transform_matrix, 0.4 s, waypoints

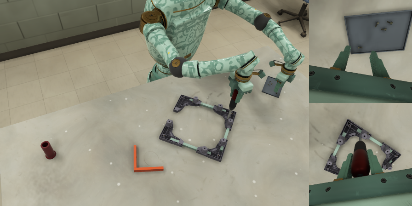R 625 -165 199, 0 -1 -100, 95 -31 0, 32. L 663 217 48, 0 0 -100, -6 100 0, 46. Base. Camera 1024 -966 1086, -51 42 -75, 63 78 0
right matrix: 0.311 0.950 -0.001 0.625 0.950 -0.311 -0.013 -0.165 -0.013 0.003 -1.000 0.199; gripper: 0.032
left matrix: -0.998 -0.056 -0.004 0.663 -0.056 0.998 -0.001 0.217 0.004 0.000 -1.000 0.048; gripper: 0.046
base: 0.000 0.000 0.000

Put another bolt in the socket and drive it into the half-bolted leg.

right matrix: 0.311 0.950 -0.001 0.625 0.950 -0.311 -0.013 -0.165 -0.012 0.003 -1.000 0.191; gripper: 0.000
left matrix: -0.998 -0.056 -0.004 0.662 -0.056 0.998 -0.001 0.217 0.004 0.000 -1.000 0.048
